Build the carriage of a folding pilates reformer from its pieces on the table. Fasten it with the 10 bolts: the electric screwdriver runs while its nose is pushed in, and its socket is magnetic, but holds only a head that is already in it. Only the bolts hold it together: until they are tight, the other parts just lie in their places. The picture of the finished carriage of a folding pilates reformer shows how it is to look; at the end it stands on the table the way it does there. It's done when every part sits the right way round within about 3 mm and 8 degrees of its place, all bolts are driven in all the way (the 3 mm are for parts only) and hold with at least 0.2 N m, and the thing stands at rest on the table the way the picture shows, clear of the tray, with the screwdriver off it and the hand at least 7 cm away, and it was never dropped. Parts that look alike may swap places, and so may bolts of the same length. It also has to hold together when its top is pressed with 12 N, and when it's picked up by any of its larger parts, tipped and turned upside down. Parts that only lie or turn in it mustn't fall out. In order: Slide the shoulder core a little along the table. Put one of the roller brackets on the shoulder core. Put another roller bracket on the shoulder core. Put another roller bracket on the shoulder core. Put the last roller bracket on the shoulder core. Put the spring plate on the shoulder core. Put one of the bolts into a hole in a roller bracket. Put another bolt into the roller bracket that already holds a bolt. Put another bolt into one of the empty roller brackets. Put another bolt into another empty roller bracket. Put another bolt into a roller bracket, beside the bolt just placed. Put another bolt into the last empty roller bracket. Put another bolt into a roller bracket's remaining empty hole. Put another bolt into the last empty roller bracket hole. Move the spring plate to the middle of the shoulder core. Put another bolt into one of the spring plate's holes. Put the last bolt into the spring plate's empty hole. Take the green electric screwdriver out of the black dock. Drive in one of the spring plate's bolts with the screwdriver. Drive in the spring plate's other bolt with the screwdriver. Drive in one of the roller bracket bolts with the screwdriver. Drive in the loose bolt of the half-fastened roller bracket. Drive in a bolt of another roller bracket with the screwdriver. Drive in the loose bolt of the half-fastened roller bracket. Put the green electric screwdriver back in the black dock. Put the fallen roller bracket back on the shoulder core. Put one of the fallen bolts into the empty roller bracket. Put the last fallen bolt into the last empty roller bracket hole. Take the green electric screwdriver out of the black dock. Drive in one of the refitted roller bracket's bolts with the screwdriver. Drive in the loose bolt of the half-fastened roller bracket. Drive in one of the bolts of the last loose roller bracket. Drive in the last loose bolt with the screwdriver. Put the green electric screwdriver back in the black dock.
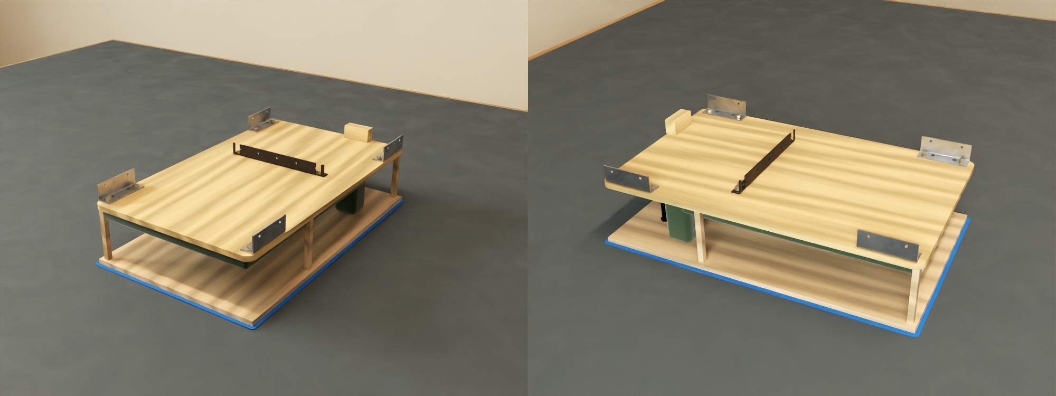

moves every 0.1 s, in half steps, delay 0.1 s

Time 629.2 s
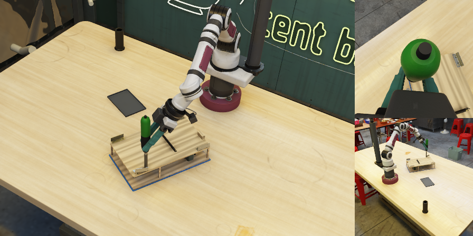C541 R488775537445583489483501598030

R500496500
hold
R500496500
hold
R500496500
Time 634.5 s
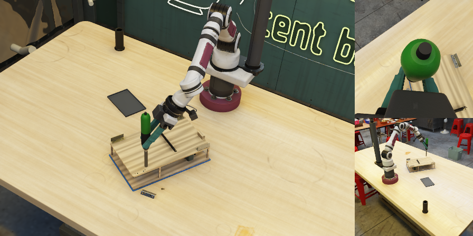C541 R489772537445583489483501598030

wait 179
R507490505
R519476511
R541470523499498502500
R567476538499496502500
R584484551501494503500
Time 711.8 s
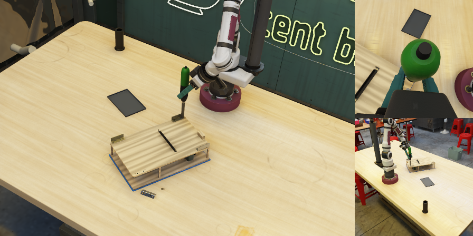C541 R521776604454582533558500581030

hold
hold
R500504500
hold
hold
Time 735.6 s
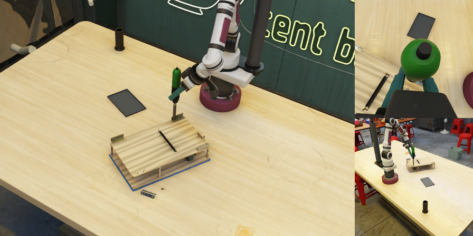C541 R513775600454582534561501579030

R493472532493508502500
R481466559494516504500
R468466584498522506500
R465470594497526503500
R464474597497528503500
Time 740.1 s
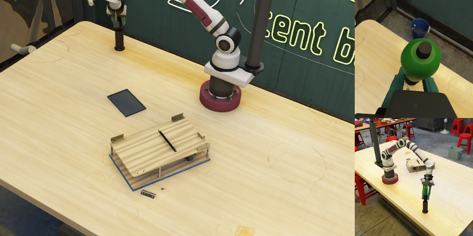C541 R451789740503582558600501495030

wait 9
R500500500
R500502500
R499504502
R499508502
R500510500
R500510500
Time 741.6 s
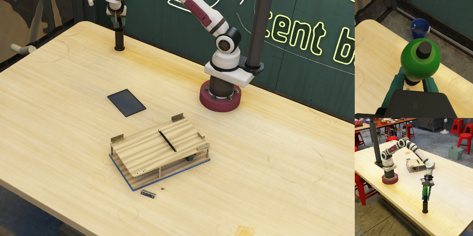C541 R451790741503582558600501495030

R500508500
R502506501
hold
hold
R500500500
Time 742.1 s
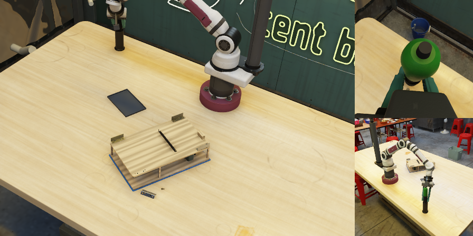C541 R452792741502582558600501495030

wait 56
R500498500500500500520
R500500500
hold
hold
hold
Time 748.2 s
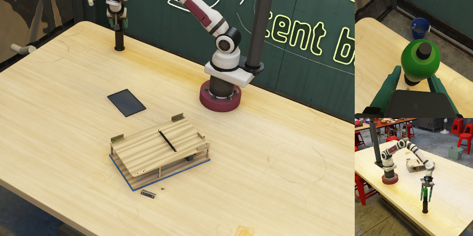C541 R451792741502582558600501495050

R501500496
R499500491
R498496480
R499494468
R500492453
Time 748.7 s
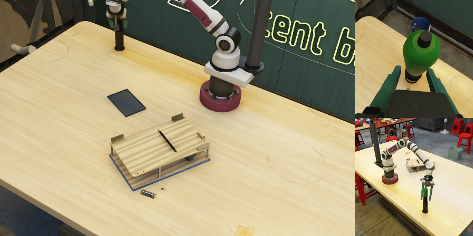C541 R451791738502582558600501495050

R500492445
R500490451
R500484470498502499506
R502490465496506499500
R502500439493510495500
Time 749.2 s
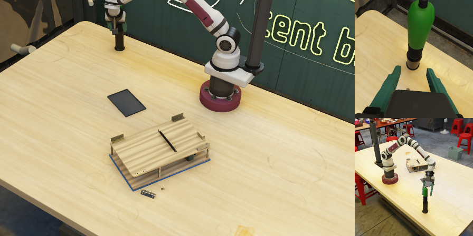C541 R451788727503582557600501494055

R505510415491512495500
R507514403490514492500
R512514398490514492500
R515512397490514492500
R518510396490512492500
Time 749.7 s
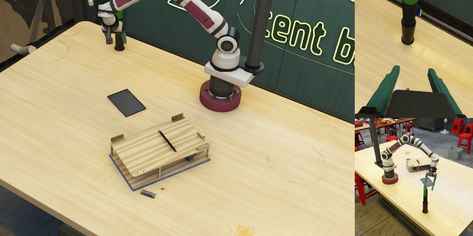C541 R453790706512585552599496484056

R521508397492512493500
R526504397494512492500
R530502396494512492500
R533502395496510492500
R532500397496510492500
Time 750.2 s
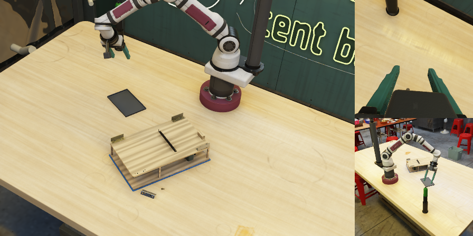C541 R459792677523586545596488474056

R534498397498510493500
R537496401500508494500
R539494401499506496500
R537492401499504497500
R533492399501504498500
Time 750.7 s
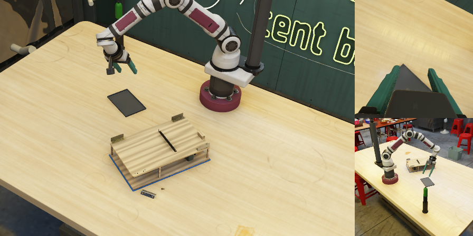C541 R468791651529585544594485468056

R533492399503502499500
R531492399501500503500
R529492400500496506500
R527494399499494508500
R523496398499494510500
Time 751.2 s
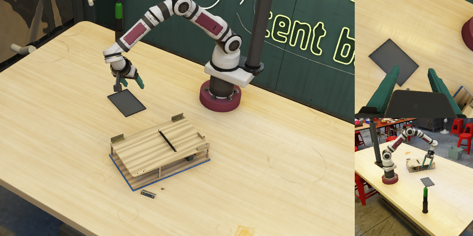C541 R476788625525585547594488469056

R521498397498492512500
R519496397495490513500
R519496397493488513500
R520498395493488514500
R519500392490488516500
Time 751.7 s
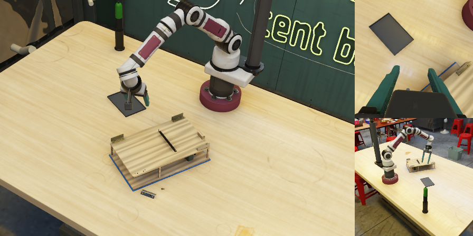C541 R481787598511588547598499478056

R519500392488488517500
R519502392486490516500
R519504392484490516500
R519506392483490513500
R518506394481490512500
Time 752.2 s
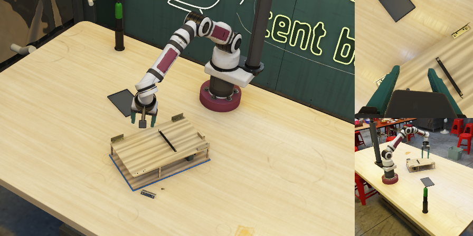C541 R487787571494592538599511487056

R518508394478492514500
R518510394476494513500
R516514393475496510500
R514516395476498508500
R513522396474500508500
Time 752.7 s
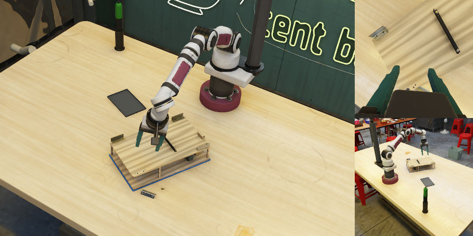C541 R492790544483596521598519490056

R511528396470504506500
R509540401468512501500
R510556410467520492500
R506572434471528486500
R500584464479534482500
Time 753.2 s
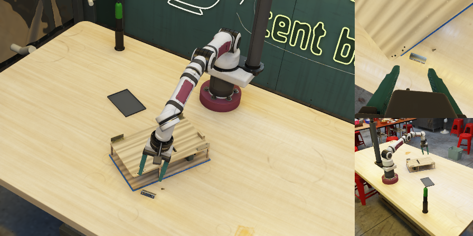C541 R495800521484599500596515475056

R494576487486528485500
R492556499493514491500
R492532504
R495520502
R497510501497500501500
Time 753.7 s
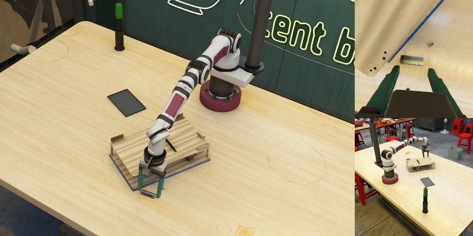C541 R494814519493600494591504459056

hold
hold
hold
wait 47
R499500502
R496502505
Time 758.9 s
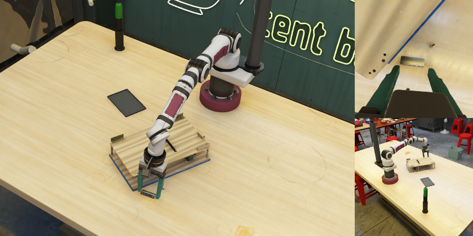C541 R494815519492599493591504459056

R495504507
R498506506
R499506504
R499508502
R500510500
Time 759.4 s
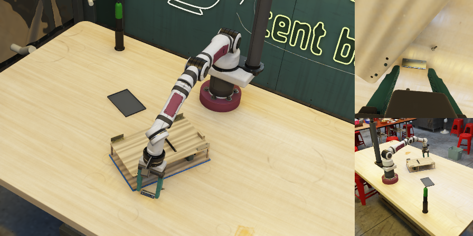C541 R493816520492599493591504459056

R500510500
R500508500
R500506500
hold
hold
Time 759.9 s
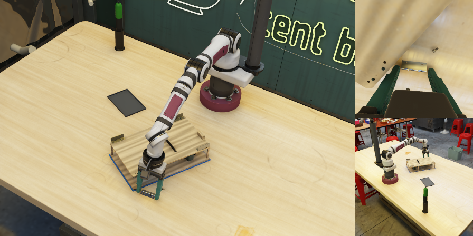C541 R493819520492599493591504459056

R500500500500500500460
R500500500500500500460
R500500500500500500460
R500500500500500500460
R500500500500500500490
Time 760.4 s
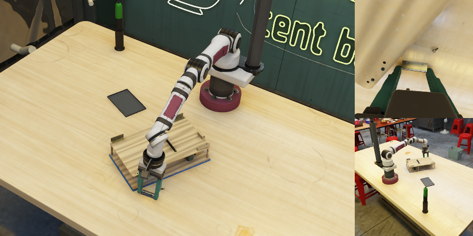C541 R493819520492599493591504459049

R500498500500500500490
R500494500500500500490
R500490500
R501488498
R503486497
R503484497
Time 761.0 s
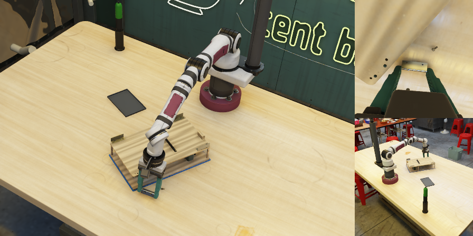C541 R493816520492599493591504459049

hold
R501496498
hold
hold
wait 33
R501496498
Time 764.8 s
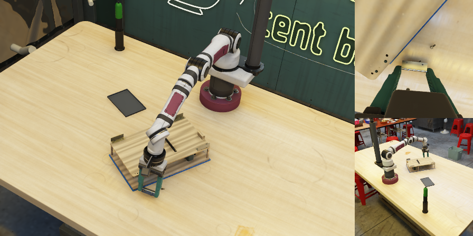C541 R493815519492599493591504459049

R501488496
R507474492500498500500
R512452485500494500500
R517432489500484500500
R521420505500468500500
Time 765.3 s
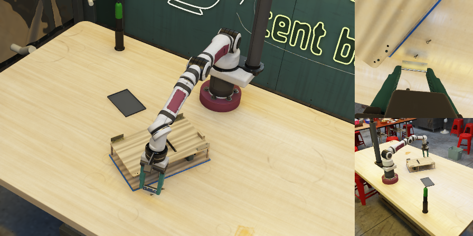C541 R495807517492599492592504462049

R521426531502454501500
R517442561503444499500
R507462583503440492500
R492478595504442489500
R483492598506444489500
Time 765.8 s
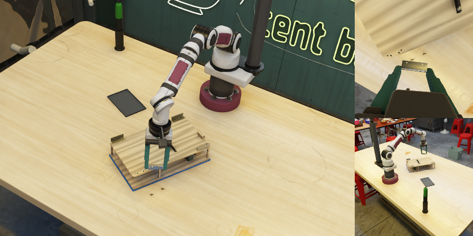C541 R499792530498599490600503506049

R477500600503444492500
R478508598501446498500
R482516593498450506500
R488526576497458509500
R493532550499474508500
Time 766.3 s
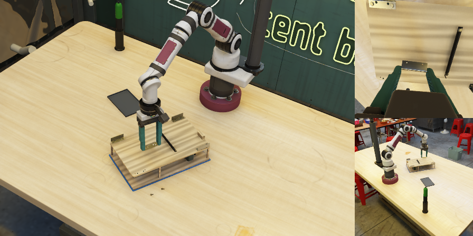C541 R494794555504599489586502551049

R498530525501488504500
R499524508
R499516502
R500510500
R500508500
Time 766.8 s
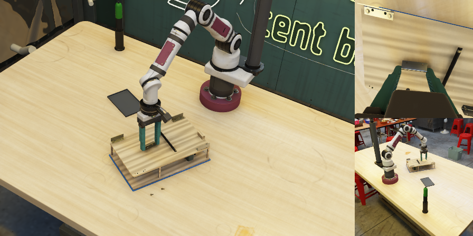C541 R494800560502599489581505558049

R500506500
R500506500
R500504500
R500502500500500500514
R500500500500500500511
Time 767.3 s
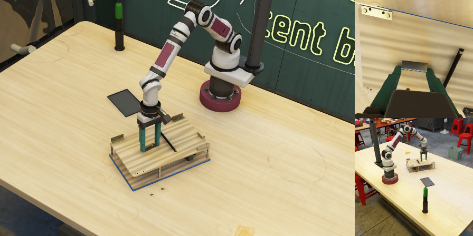C541 R494801560502599489581505558049

hold
hold
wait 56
R500498500
R500494500
R500488500
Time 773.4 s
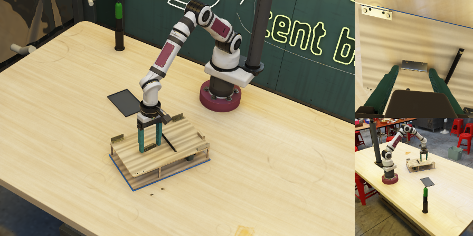C541 R494801560502599489581505558060

R500484500
R500482500502500501500
R500480500
R500480500513500507500
R499482502528500516500
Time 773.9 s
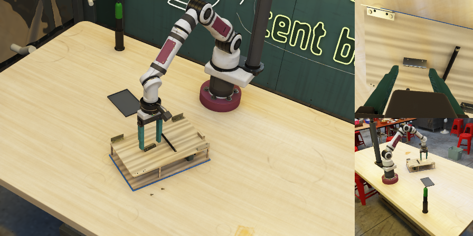C541 R494797560501599490581505558060

R497490503543502523500
R496500505548502527500
R496510505542502525500
R497514501528502516500
R500516500514502509500
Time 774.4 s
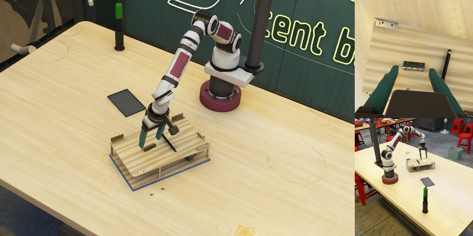C541 R493796561483596523581501558060

R500516500505500504500
R500510500
R500504500
hold
hold
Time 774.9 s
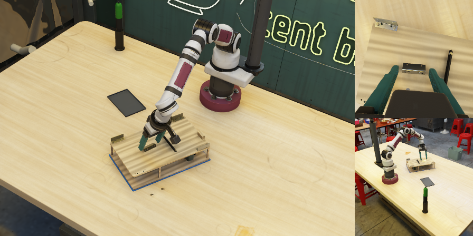C541 R493799561479593529582500558060

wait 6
R500506500
R500512500
R500512500
R500510500
R500510500
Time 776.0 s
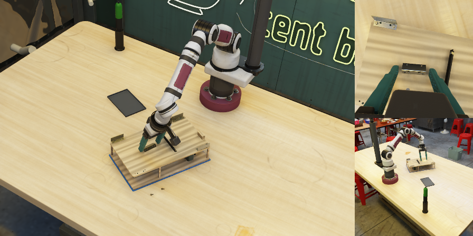C541 R493801561479593529582500558060

R500508500
hold
hold
R500500500500500500460
R500500500500500500460
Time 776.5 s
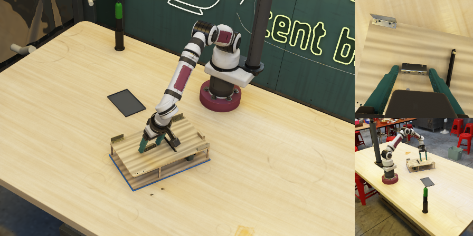C541 R493802561479593529582500558060

R500500500500500500460
R500500500500500500490
R500500500500500500490
R500498500500500500490
R500496500
R500490500
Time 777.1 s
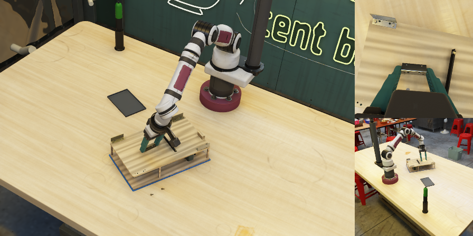C541 R493802561479593529582500558049

R500486500
R500490500
hold
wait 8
R500498500
R500492500497500497500
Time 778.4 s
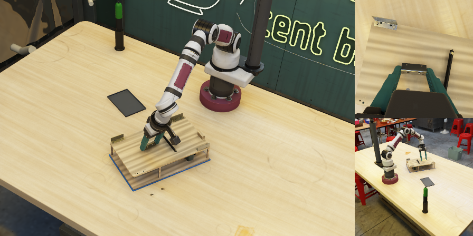C541 R493800561479593529582500558049

R500486500492500493500
R500486500478500484500
R502488501465500473500
R502490501455500465500
R501490498450500461500
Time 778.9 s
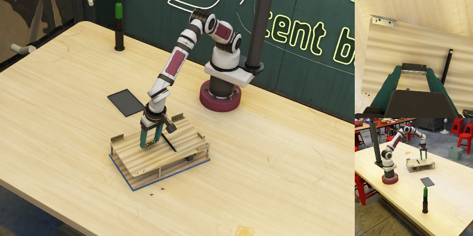C541 R493797561493599511581499558049

R501490498450500461500
R499490497450500461500
R500492500452502462500
R501492498449502463500
R503494497449500463500
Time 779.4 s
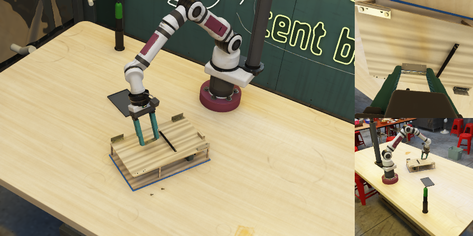C541 R493794561526591468581497558049

R502494494448500461500
R502498494446500460500
R502500494444500459500
R501504496446500460500
R501508498451500464500
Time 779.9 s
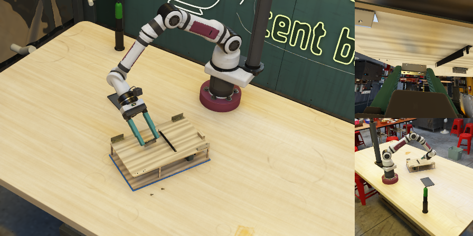C541 R493793561552552433580497560049

R501514498464500475500
R503516499478500484500
R502516501490500492500
R502516501
R502512501
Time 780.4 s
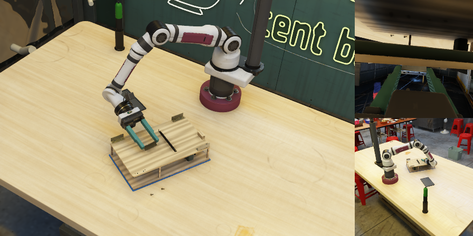C541 R493796561559526424580497560049

R500508500
R500506500
R500506500
hold
R500502500500500500514
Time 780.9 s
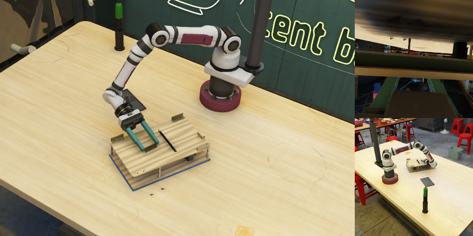C541 R493799561559526424580497560049

R500502500500500500511
hold
hold
hold
hold
hold
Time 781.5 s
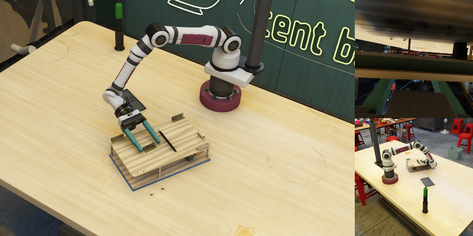C541 R493799561559526424580497560063

hold
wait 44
R500498500
R500494500
R500490500
R500486500
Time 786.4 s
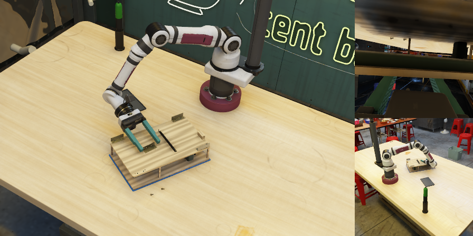C541 R493798561559526424580497560060

R500482500
R500480500499500502500
R500482500501496509500
R500486500506486525500
R501492498510476537500
